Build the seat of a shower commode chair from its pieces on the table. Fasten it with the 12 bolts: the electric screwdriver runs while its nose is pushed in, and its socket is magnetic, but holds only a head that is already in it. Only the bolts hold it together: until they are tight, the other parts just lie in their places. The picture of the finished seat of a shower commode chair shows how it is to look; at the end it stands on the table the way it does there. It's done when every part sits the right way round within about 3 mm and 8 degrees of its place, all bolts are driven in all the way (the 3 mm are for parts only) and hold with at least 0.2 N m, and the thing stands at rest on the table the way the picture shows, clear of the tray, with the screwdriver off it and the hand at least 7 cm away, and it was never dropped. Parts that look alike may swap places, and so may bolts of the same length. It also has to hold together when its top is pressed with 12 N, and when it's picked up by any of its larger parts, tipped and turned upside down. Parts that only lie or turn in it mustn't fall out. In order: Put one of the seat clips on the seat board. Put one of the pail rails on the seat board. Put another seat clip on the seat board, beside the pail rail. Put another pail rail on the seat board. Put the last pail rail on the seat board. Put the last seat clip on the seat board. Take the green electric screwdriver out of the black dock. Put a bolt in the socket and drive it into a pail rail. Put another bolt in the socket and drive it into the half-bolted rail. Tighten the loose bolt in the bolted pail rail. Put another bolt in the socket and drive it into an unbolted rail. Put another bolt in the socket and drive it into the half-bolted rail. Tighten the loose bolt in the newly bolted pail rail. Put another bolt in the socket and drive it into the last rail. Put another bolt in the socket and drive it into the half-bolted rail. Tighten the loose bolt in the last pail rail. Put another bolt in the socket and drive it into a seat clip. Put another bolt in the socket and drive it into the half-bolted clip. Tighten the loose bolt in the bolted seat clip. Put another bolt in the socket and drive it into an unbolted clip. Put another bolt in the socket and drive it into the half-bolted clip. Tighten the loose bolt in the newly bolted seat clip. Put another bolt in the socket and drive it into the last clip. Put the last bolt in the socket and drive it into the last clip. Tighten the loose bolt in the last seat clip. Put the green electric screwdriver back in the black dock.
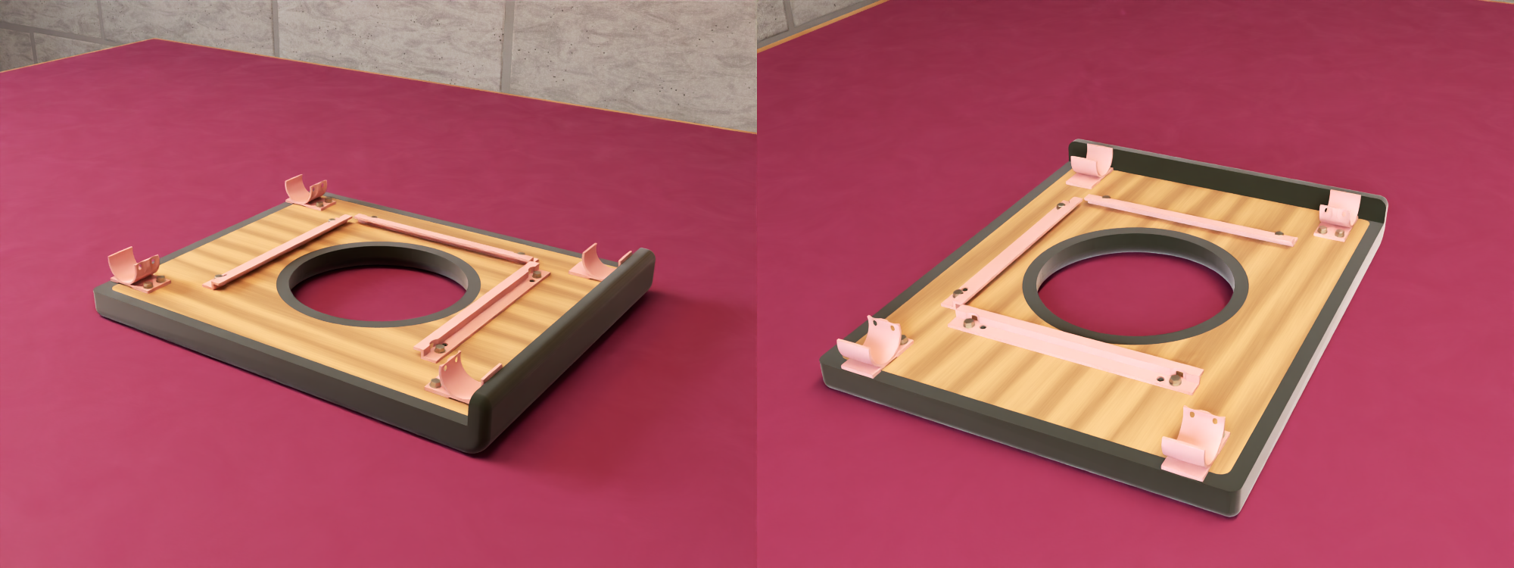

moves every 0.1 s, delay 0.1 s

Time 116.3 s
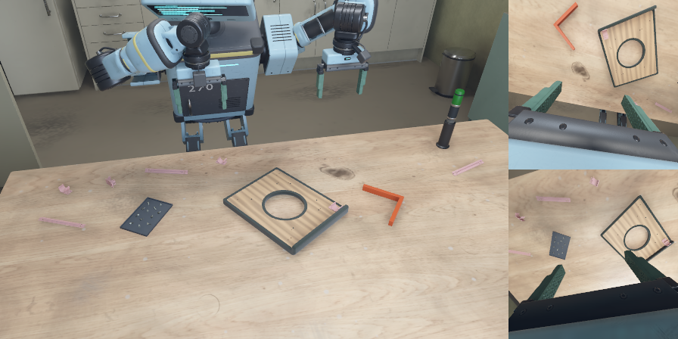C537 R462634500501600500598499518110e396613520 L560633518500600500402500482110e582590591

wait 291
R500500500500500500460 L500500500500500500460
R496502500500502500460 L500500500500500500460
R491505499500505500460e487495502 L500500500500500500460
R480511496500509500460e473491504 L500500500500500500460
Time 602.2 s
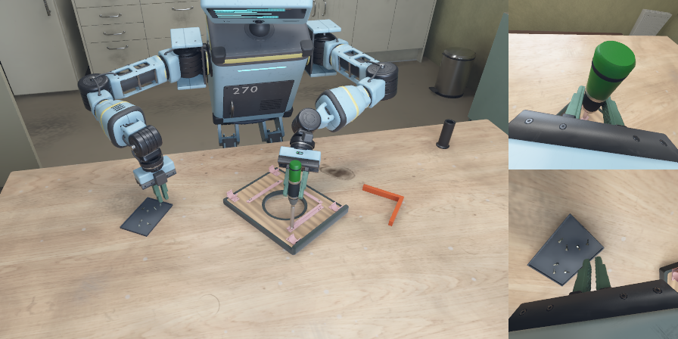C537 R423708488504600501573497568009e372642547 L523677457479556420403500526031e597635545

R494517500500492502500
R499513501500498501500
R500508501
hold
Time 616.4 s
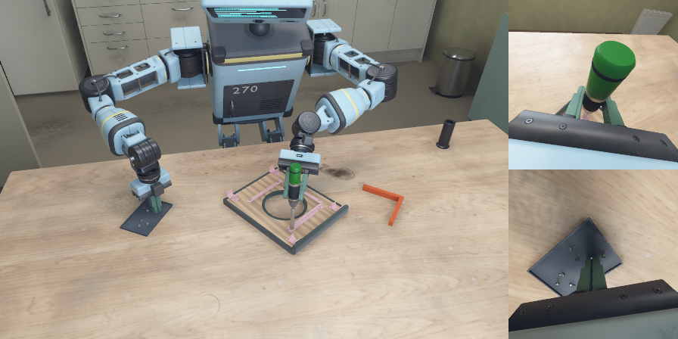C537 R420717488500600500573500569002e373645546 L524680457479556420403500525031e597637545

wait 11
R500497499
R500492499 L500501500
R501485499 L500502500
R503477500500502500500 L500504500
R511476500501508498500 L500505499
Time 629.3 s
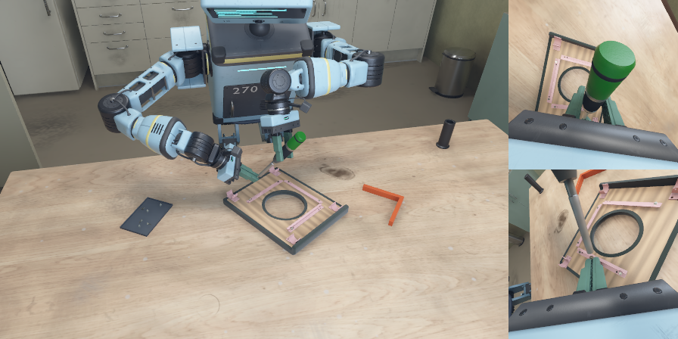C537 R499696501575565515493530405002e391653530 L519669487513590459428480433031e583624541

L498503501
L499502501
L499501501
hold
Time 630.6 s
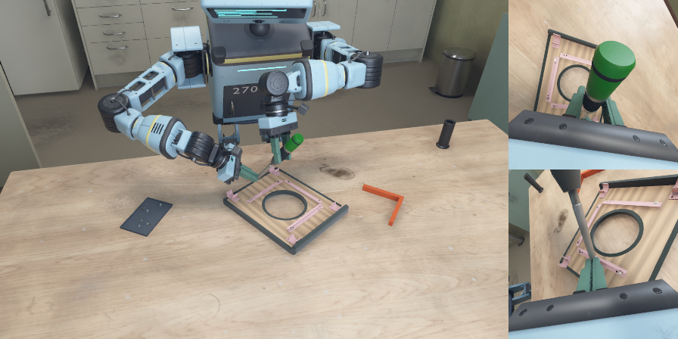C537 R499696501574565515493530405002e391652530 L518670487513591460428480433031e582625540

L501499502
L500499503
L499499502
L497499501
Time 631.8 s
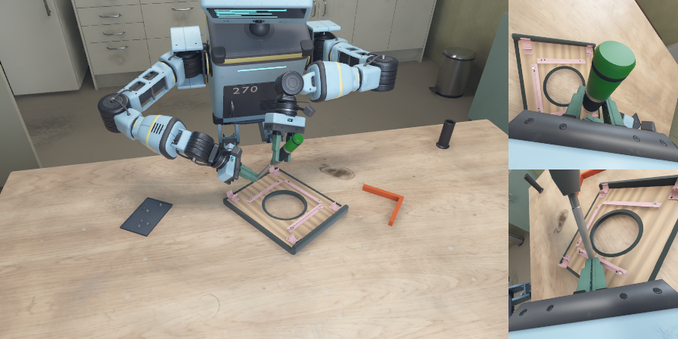C537 R499696501574565515492530405001e391652530 L517670487485580442415460467031e598630545

L498498499490515506500
L498498499491515506500
L498497500490515506500
L497497500490516506500
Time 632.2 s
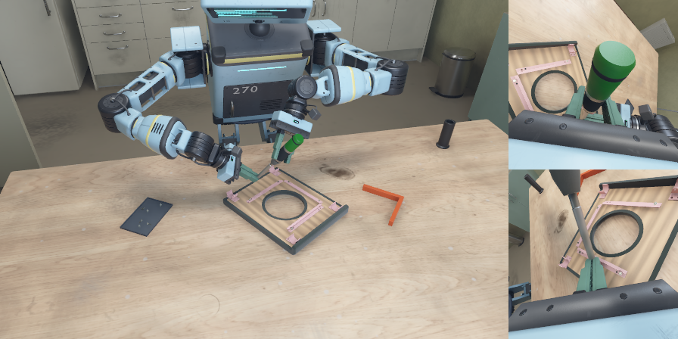C537 R499696501575565514493530405001e391652530 L516669487462568437414449497031e607635550

L497497500490516506500e518509512
L498497501490515506500
L498497501490515506500
L498497501491515506500
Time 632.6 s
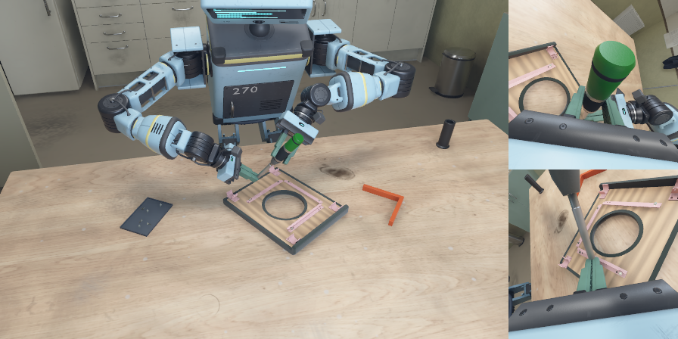C537 R499696501575565515493530405001e391653530 L515668487442555440421443524031e614640555

L498498501491515506500
L498498501491516506500
L498498501492514505500
L499497500495508503500
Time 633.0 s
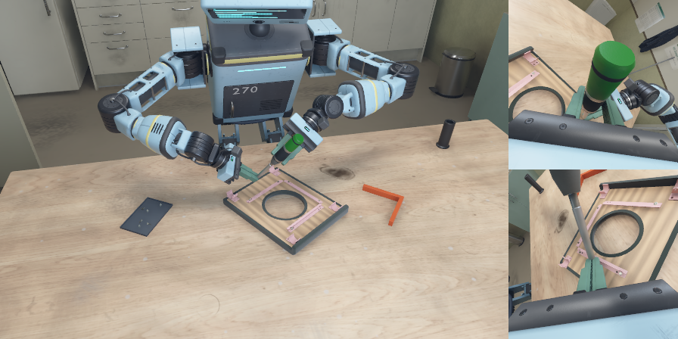C537 R499696501575565515493530405001e391653530 L514668487426543448433442547031e618641559

hold
hold
hold
hold
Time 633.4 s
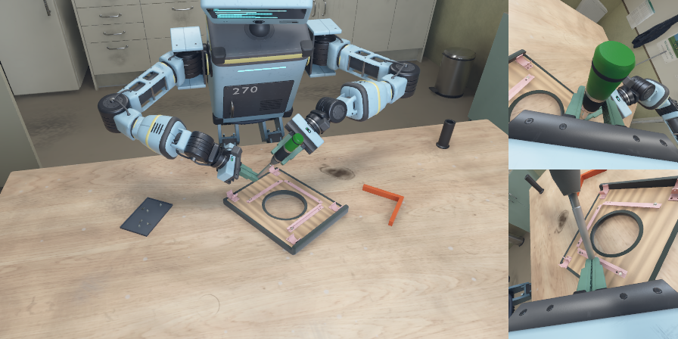C537 R499696501575565515493530405001e391653530 L514667487426542448434442548031e619641559

hold
hold
hold
hold
L501498500
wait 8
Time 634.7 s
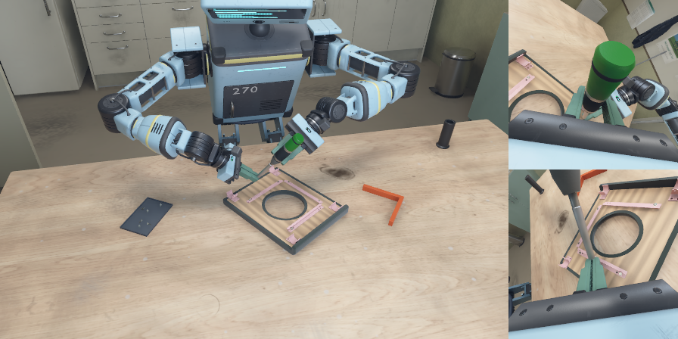C537 R500696501575565514493530405002e391653530 L514667487426542448434442548031e619641559

L500500500
L500501500
hold
hold
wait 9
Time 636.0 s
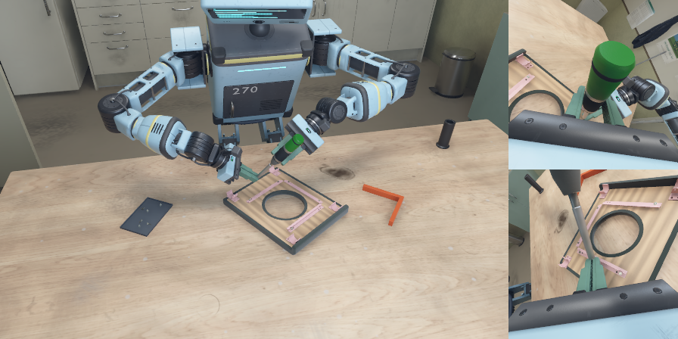C537 R499696501575565515493530405002e391653530 L514668487426542448434442547031e619641559

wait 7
L500500500
hold
R500501500500500500515
R500500500500500500508
hold
hold
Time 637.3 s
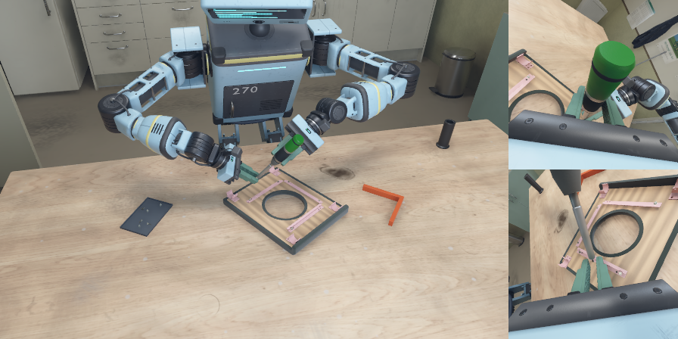C537 R499696501575565515493530405009e391653530 L514668487426542448434442547031e619641559

hold
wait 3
R499499500
R495496500
R490494499498498500500 L501499500499499499500
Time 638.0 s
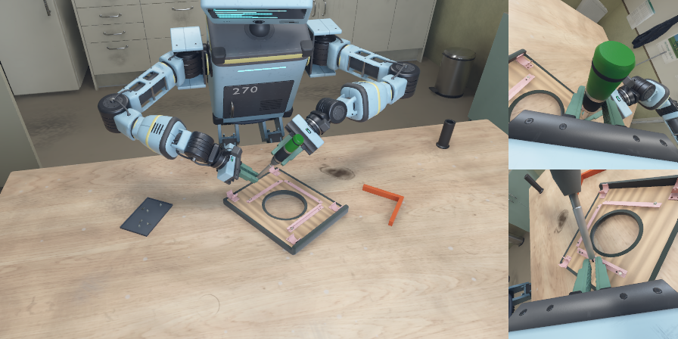C537 R499696501575565515492530405009e390652530 L514668487426542448434442547031e619641559

R484494496493494501500 L505500499498498497500
R479496494486488502500 L512501497497496494500
R475500491480482503500 L524501494495493489500
R473504489476477504500e493494504 L533500492492490485500
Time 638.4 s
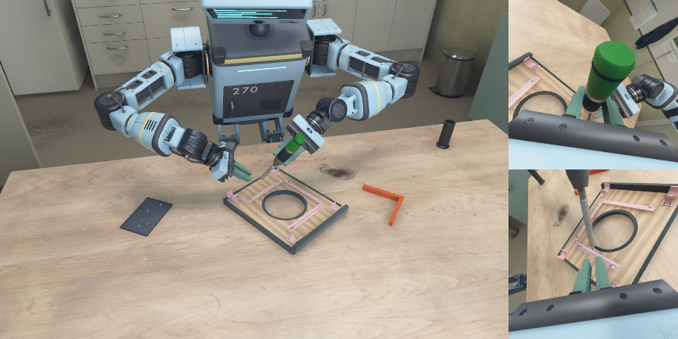C537 R491694499572569514504515401009e387651533 L518669486431545443428449546031e620641561

R472506489475474505500 L539501490491488482500e509491509
R472506489475473505500 L542502490492487480500
R471505490476473505500 L543501491493487479500
R471505490478472505500 L539503493494488479500
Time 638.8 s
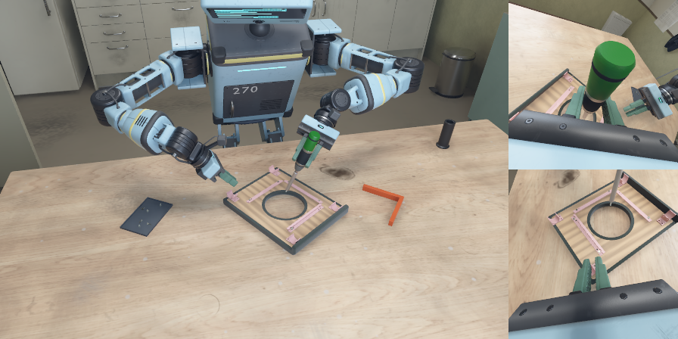C537 R478697494560579512546478414009e384649535 L537669482461554425408481535031e624637564

R472504489479471505500 L530507494496491483500
R472505489479471506500 L522512495497494488500
R473505489480470506500 L512516497499497494500
R474505489481469506500 L504516500
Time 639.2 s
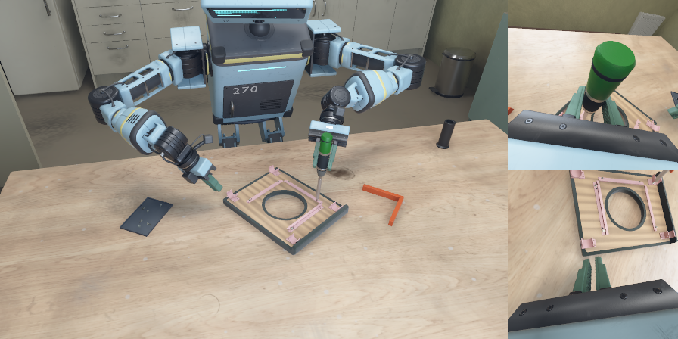C537 R467698490550586510575462446009e382648536 L547673480478556420403499526031e624638565

R473505488483469506500 L500511500
R471505489484468506500e498495501 L500506499
R472505490484467506500 L500502499
R473505490485467507500
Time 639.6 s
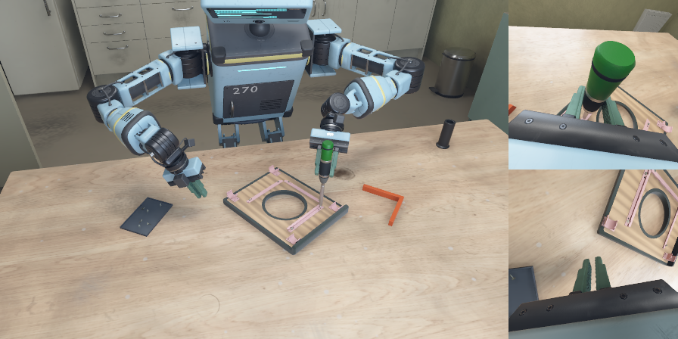C537 R455701485538592508592462497009e381647537 L547677479479556420403500526031e624640564

R473504490487467507500
R473504489488467507500
R472504489489466508500
R471504489490465508500e499495500
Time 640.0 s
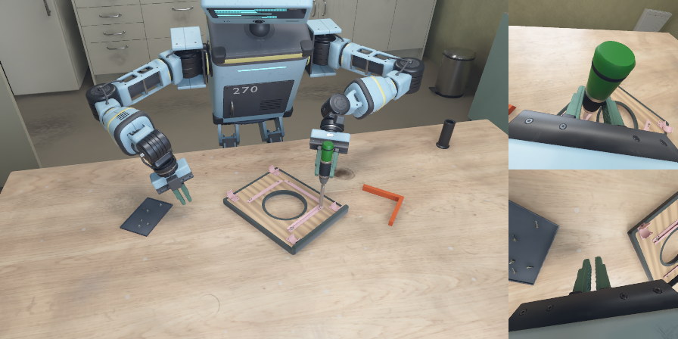C537 R443703480526597505584475548009e381647537 L547677479478556420403500526031e624640564

R470505488491465508500
R469505489492466508500
R470505490494465508500
R471506491495466508500
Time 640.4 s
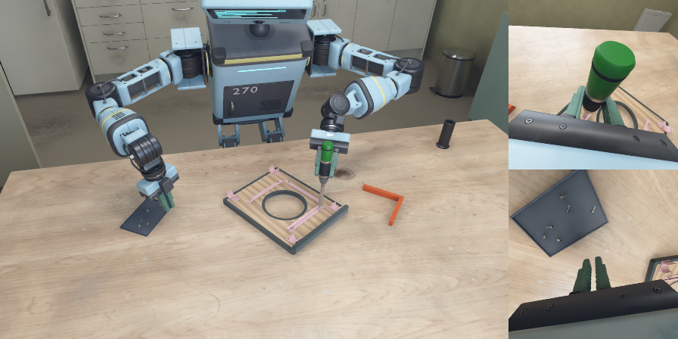C537 R430705475512599502551492586009e380646538 L547677479478556420403500526031e624640564

R475508491496468508500
R479511492497474507500e500498500
R488515496498484504500
R494515498499493502500
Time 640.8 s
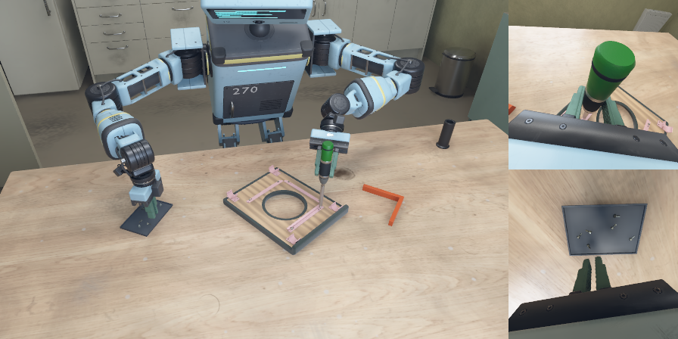C537 R420709472501600500511500599009e380646538 L547677479478556420403500526031e624640564

R498513500
R500508501
hold
hold
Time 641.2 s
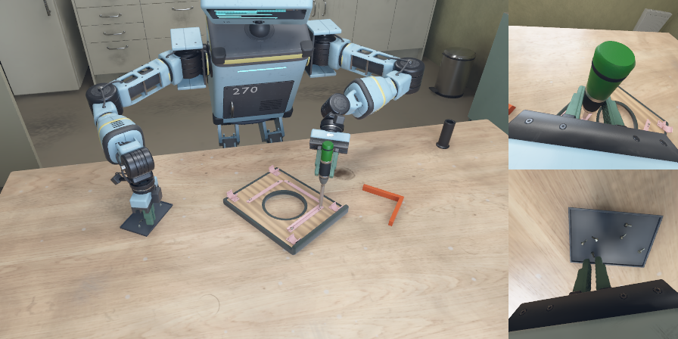C537 R419714472500600500508500600009e381647538 L547677479478556420403500526031e624640564

R500500500
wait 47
R499500500500500500503
R495502501500498500500 L499500501
R490505502500497500500 L499501502
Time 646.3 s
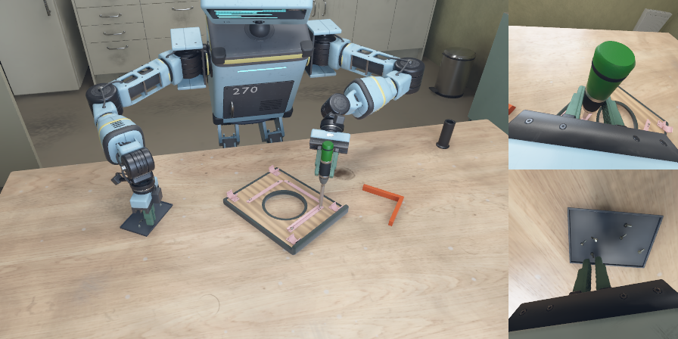C537 R419714472500600500507500600012e380647538 L547677479478556420403500526031e624640564

R493507502500497500500 L499501501
R498507501 L500501500
R501505499
R500503499
